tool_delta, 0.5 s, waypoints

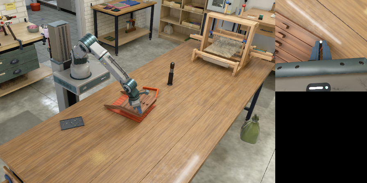R 61 1007 1282, 33 94 9, 8 7 -99, 6. Base. Camera 1863, 2 55 83, 100 -4 0

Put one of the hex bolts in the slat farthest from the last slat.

R498500507500499500494 B500500500
